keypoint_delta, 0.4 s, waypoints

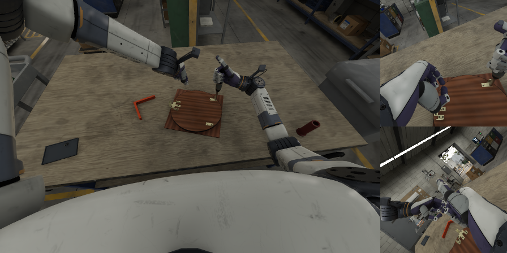R 94 388 484, -91 -8 -41, -39 -17 90, 0, tips 68 94 80, 22 35 64, 6 32 59, -11 29 55, -28 36 67. L -16 426 493, 34 94 5, 13 0 -99, 0, tips 18 -38 106, 19 -57 108, 6 -43 74, -10 -40 66, -21 -39 59. Base. Camera 605, 0 87 50, 100 0 0

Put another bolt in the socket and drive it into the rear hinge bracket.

R501505501499498500499498500t496502500i500501497m499504498r500503496l500501497 L500501501500500500500500500t500500500i500500500m500500500r500500500l500500501 B500500500
